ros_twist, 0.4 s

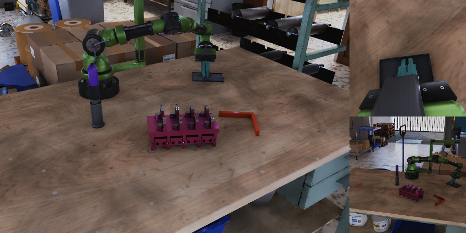R 125 473 22, 55 -35 -76, -54 -84 0, 6. Camera 1270 -463 631, -72 49 -49, 55 84 2

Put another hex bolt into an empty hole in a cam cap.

twist: {linear: {x: 0.000, y: -0.002, z: 0.036}, angular: {x: 0.00, y: 0.00, z: 0.00}}
gripper: {position: 0.000}
